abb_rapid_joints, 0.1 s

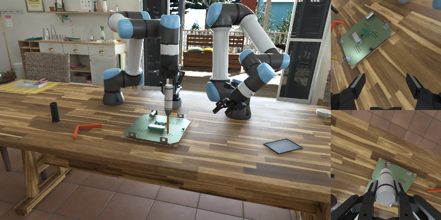R joints 36 29 63 92 90 14, 541 98 1040, 0 -1 -100, 37 -93 1, 35. L joints -28 -9 130 91 64 10, 391 326 903, -19 -59 -78, -74 61 -29, 85. Camera 1522 347 1338, -90 -24 -37, -26 96 1
T_ROB_R: MoveAbsJ [36.2,28.7,63.5,91.9,90.2,14.4], vmax, fine, tool0;
T_ROB_R: g_MoveTo 34.8;
T_ROB_L: MoveAbsJ [-28.1,-9.1,130.2,91.4,64.0,10.2], vmax, fine, tool0;
T_ROB_L: g_MoveTo 85.1;

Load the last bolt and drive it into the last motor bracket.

T_ROB_R: MoveAbsJ [36.0,28.7,64.2,92.7,90.2,14.1], vmax, fine, tool0;
T_ROB_R: g_MoveTo 22.9;
T_ROB_L: MoveAbsJ [-25.9,-10.3,128.4,92.6,67.7,6.9], vmax, fine, tool0;
